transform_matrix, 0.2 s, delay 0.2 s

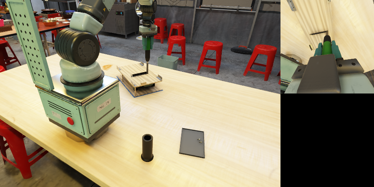R 518 -12 240, 1 2 -100, 85 -53 0, 30. Camera -430 -567 579, 72 46 -51, 54 -84 -1
matrix: 0.534 0.845 0.008 0.518 0.845 -0.534 0.017 -0.012 0.019 -0.002 -1.000 0.240; gripper: 0.030

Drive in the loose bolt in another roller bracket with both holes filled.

matrix: 0.535 0.845 0.012 0.515 0.845 -0.535 0.016 -0.015 0.020 0.002 -1.000 0.260; gripper: 0.000
